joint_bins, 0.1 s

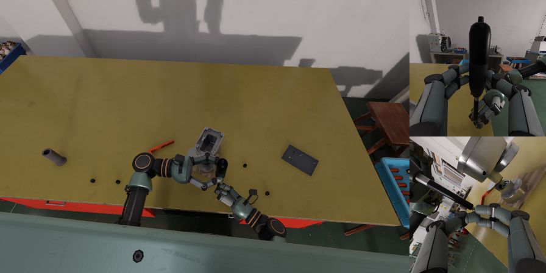R joints -30 -5 90 102 -58 19, 337 -18 114, 59 81 -5, 47 -39 -79, 0, tips 0 -5 129, 12 4 130, -12 4 129. L joints -14 -4 104 87 -91 0, 339 -17 257, 0 -100 2, -100 0 0, 26, tips 0 22 145, 12 -21 146, -12 -21 146. Torso joints 811. Base. Camera 121 7 799, 54 5 -84, 10 -100 0

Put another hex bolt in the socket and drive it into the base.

128 128 128 128 128 128 0 128 128 128 128 128 128 128 128 128 128 128 128 128 128 128 23 128 128 128 128 128 128 128 128 128 128 128 128 128
